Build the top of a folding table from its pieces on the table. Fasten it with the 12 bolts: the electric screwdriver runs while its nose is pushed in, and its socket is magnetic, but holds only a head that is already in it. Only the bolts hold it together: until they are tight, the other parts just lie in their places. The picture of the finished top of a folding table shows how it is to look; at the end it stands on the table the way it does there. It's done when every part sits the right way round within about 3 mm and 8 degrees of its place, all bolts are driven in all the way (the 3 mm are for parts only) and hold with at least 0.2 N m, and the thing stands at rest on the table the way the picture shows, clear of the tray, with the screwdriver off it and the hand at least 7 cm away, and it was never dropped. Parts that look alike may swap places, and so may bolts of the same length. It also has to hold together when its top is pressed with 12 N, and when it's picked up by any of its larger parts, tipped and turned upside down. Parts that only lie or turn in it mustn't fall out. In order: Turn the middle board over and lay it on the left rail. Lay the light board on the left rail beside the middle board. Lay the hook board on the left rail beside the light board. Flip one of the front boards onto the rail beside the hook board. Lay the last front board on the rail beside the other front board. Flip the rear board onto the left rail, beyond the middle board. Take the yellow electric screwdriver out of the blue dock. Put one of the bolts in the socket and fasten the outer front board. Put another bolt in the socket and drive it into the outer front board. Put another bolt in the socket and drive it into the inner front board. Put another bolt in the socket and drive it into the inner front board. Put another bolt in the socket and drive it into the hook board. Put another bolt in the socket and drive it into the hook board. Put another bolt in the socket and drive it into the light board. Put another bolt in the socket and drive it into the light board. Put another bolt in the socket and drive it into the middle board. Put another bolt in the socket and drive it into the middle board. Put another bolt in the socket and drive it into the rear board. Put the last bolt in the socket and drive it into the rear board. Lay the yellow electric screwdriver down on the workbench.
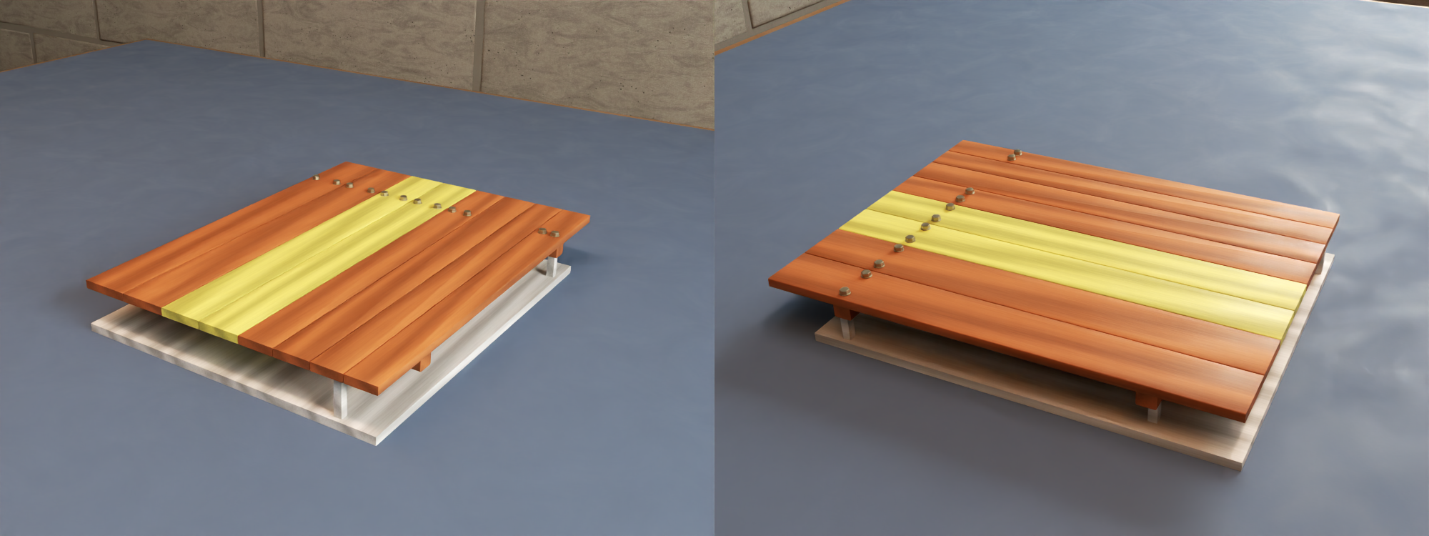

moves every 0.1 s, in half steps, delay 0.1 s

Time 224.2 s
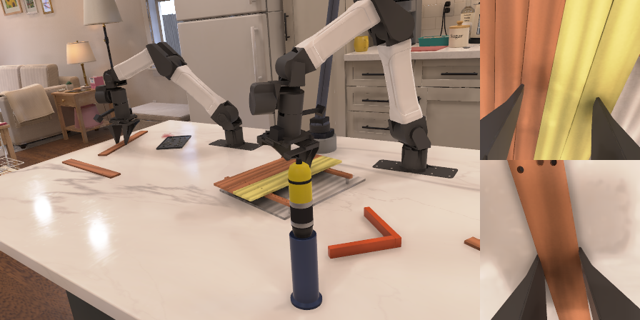C519 R379597628502600493404504529034 L532587494500599515563512423066

R497464492501492504500 L499504501500500500500
R491450477501484510500 L499496499
R489440458499474516500 L494486503501498501500
R487438436497462520500 L483476506504494507500
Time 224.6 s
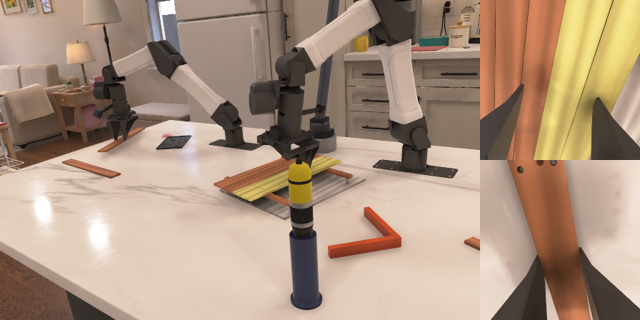C519 R378592625499600493402501521034 L533586494500599516563512423066

R493442422497454523500 L469470509507490516500
R500448412499446524500 L453464513511484523500
R503454409499444527500 L438462514516480530495
R504456408499442527500 L422462516523476537500
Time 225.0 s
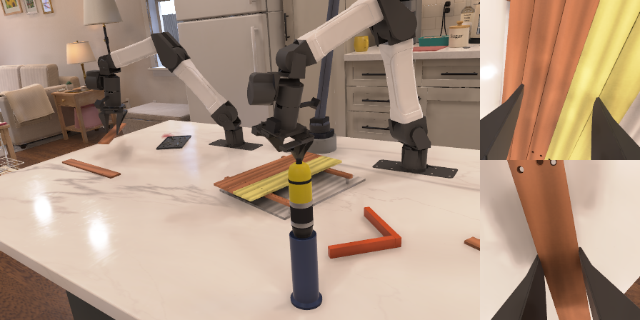C519 R377582609487599490402486489034 L526581497489597521567523430066

R507458408499442527500 L412462517528472542500
R511460409499442530500 L411462518531472545495
R518462411499442530500 L417458521535476544500
R524462411500442531500 L425450521538482544496
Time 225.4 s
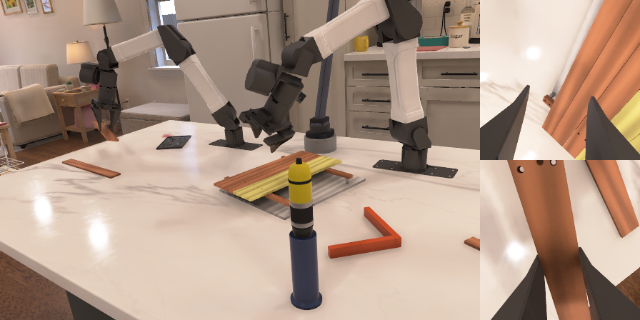C519 R379575592475595481418469452034 L509574501458584535567555450056

R525464415500442531500 L435442517541486544500
R528466418500442531500 L451436518541492544500
R531466421501442533500 L466432520544500544500
R535466422500444534500 L487428521542508542500
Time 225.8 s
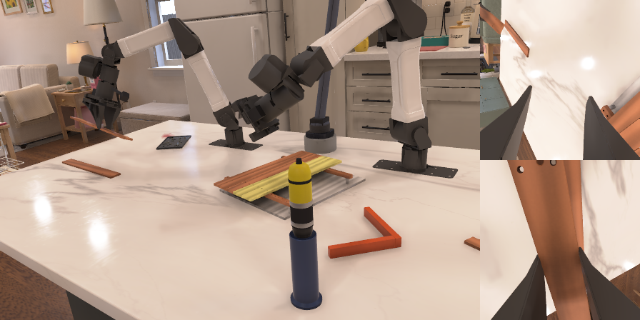C519 R384570575466589470450456425034 L497563505434555551550583475052

R538466425500444534500 L509428523540514540500
R541468428500444534500 L530432524535520535500
R542470429501444535500 L545438523533526532500
R545472432500444537500 L551448517524528527500
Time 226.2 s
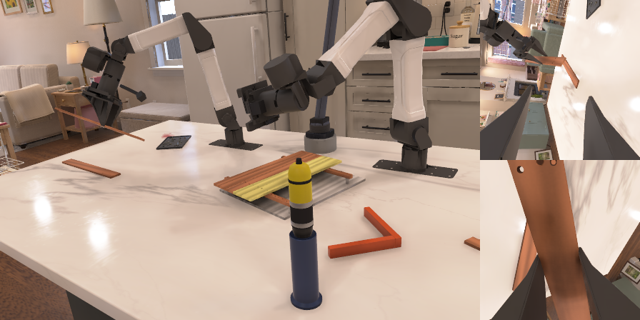C519 R391564561461582457492451413034 L499550510431521569525597496052

R547472436499444538500 L554460514518526521500
R549474442499446538500 L545470511511520514500
R552476445499448538500 L537482508506514508500
R555476445497448540500 L521490504
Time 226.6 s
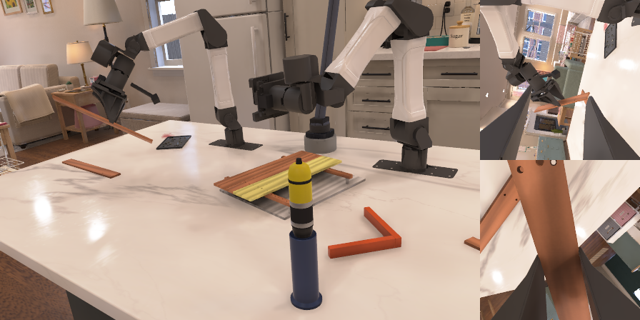C519 R401560549461572443536455418034 L508543512441503581512599505052

R555476445497448540500
R557476446497448542500
R558476450497450542500
R561476453494450542500
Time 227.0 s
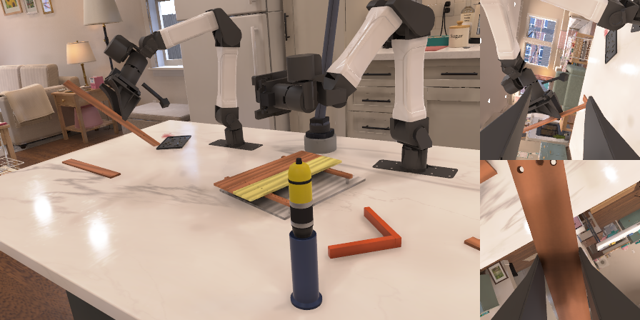C519 R412557538466562430572469438034 L510542513442502582511599505052

R559478455493450544500
R561480456492450545500
R565480458492452545500
R566478462490454544500
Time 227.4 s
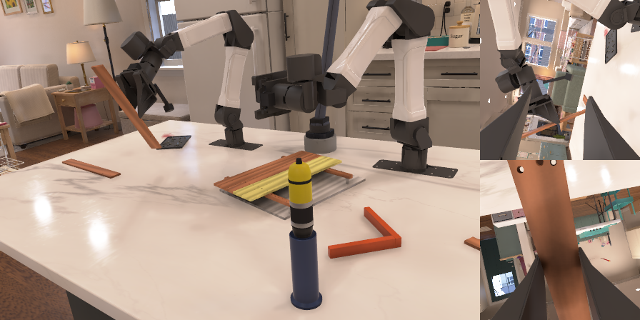C519 R424554530476551417594492467034 L510542513442502582511599505052

R566478465489454545500
R566480467487454547500
R568482472484456547500
R572480476483456548500
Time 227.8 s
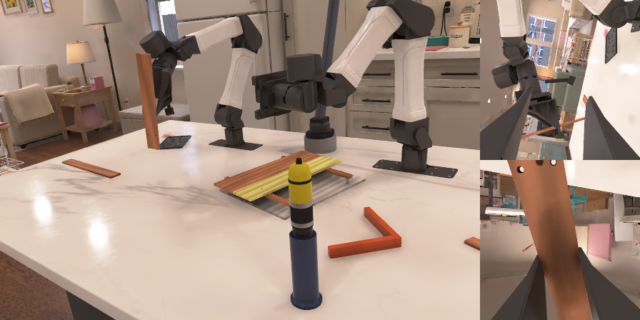C519 R437551523489540409598521497034 L510542513442502582511599505052

R576480477483456548500
R578478479480458548500
R576480483477458548500
R576482489476460547500
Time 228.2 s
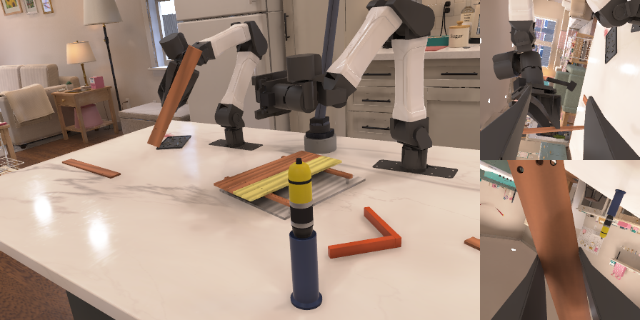C519 R452548519506528404584551520034 L510542513442503582511599505052

R578482493476460547500
R579480497473462547500
R578480501470462547500
R581482507468462547500
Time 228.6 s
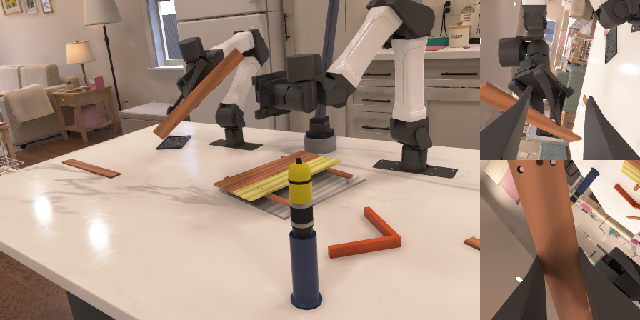C519 R467545518525517405557577529034 L510542513442503582511599505052

R583484510466464545500
R582484514466466542500
R579486517466466542500
R571488511469472537500
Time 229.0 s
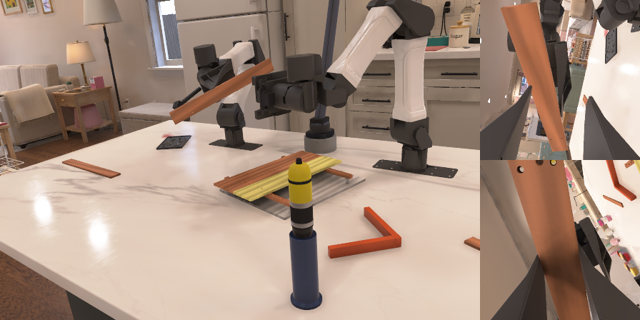C519 R483543521544508411524595520034 L510542513442503582511599505052

R565492500472476531500
R555494493477482523500
R545494491483488517500
R530496487489494511500
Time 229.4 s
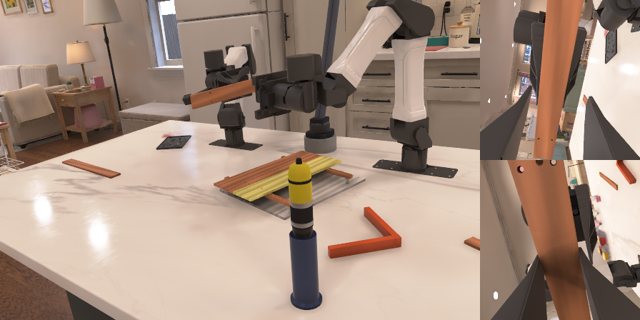C519 R496542521557503418504600507034 L510542513442503582511599505052

R518500484
R508500489
hold
hold
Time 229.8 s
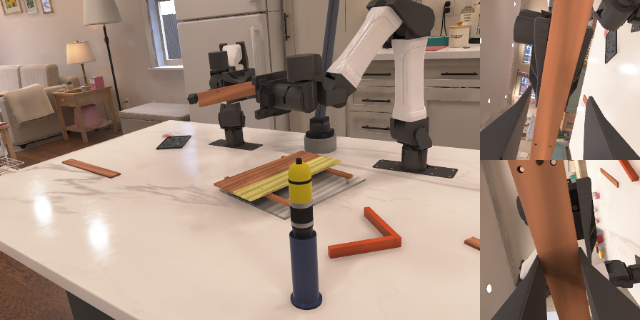C519 R499543518558503419501600504034 L510542513442503582511599505052

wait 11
L503498503
L500498508
L493500516
L486500531500502497500
L479502541
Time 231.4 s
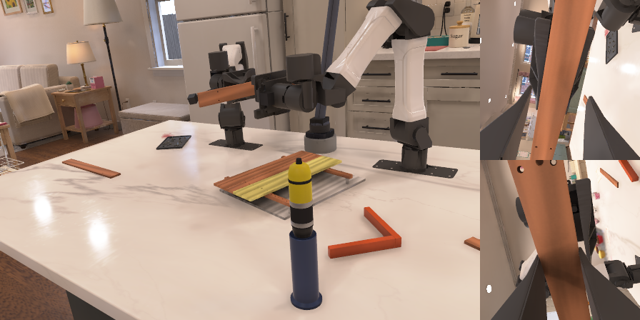C519 R499543518558503419501600504034 L509542515442503582511599505052

L476504535
L477504528500500497500
L483502517
L489500511
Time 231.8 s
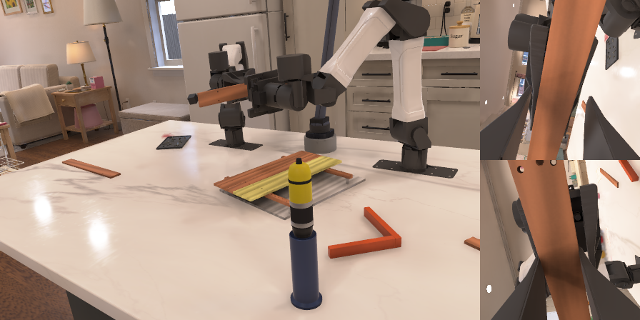C519 R499542519558503419501600504034 L505543521443504582513599505052

L493502504
hold
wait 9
L496496501
L496494504
